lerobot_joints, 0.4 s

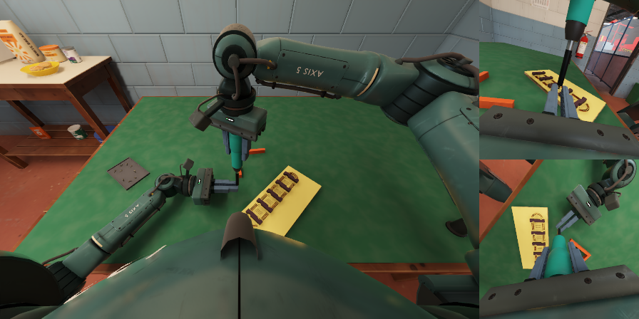R joints 96 15 -81 102 -83 99 -63, 385 6 230, 0 0 -100, 50 87 0, 35. L joints 13 31 -34 98 -60 57 -87, 383 16 77, -1 -100 -3, -100 1 0, 7. Torso joints 341. Base. Head 0 48. Camera 108 0 508, 67 0 -74, 0 -100 0
{"right_j1.pos": 95.7, "right_j2.pos": 15.0, "right_j3.pos": -81.4, "right_j4.pos": 101.7, "right_j5.pos": -82.5, "right_j6.pos": 98.8, "right_j7.pos": -62.5, "right_grip.pos": 31, "left_j1.pos": 12.7, "left_j2.pos": 30.8, "left_j3.pos": -34.0, "left_j4.pos": 97.7, "left_j5.pos": -60.2, "left_j6.pos": 57.3, "left_j7.pos": -87.5, "left_grip.pos": 7, "t1.pos": 341.4, "forward.pos": 0.0, "left.pos": 0.0, "turn_left.pos": 0.0, "pan.pos": -0.1, "tilt.pos": 47.9}

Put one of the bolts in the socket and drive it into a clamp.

{"right_j1.pos": 96.3, "right_j2.pos": 15.1, "right_j3.pos": -80.8, "right_j4.pos": 101.7, "right_j5.pos": -81.8, "right_j6.pos": 99.3, "right_j7.pos": -62.5, "right_grip.pos": 1, "left_j1.pos": 12.6, "left_j2.pos": 30.7, "left_j3.pos": -33.8, "left_j4.pos": 97.8, "left_j5.pos": -60.0, "left_j6.pos": 57.4, "left_j7.pos": -87.7, "left_grip.pos": 8, "t1.pos": 341.5, "forward.pos": 0.0, "left.pos": -0.1, "turn_left.pos": 0.0, "pan.pos": -0.2, "tilt.pos": 47.9}
